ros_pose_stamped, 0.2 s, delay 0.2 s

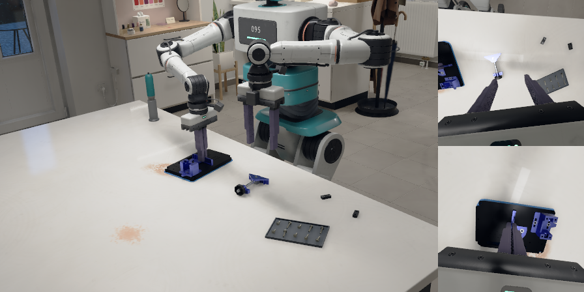R 427 21 33, 0 0 -100, 98 20 0, 2. L 420 330 177, 0 1 -100, -21 98 0, 72. Base. Camera 1251 1300 703, -53 -76 -38, -80 59 -6
right_pose: {position: {x: 0.4267, y: 0.0214, z: 0.0332}, orientation: {x: -0.631, y: -0.776, z: 0.002, w: 0.001}}
right_gripper: {position: 0.0023}
left_pose: {position: {x: 0.4196, y: 0.3301, z: 0.1774}, orientation: {x: -0.105, y: 0.994, z: 0.002, w: 0.002}}
left_gripper: {position: 0.0719}
base: {forward: 0.0000, left: 0.0000, turn_left: 0.000}

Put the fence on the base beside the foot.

right_pose: {position: {x: 0.4263, y: 0.0206, z: 0.0362}, orientation: {x: -0.631, y: -0.776, z: 0.003, w: 0.000}}
right_gripper: {position: 0.0153}
left_pose: {position: {x: 0.4189, y: 0.3176, z: 0.1613}, orientation: {x: -0.109, y: 0.994, z: 0.004, w: 0.006}}
left_gripper: {position: 0.0559}
base: {forward: -0.0001, left: 0.0000, turn_left: 0.000}
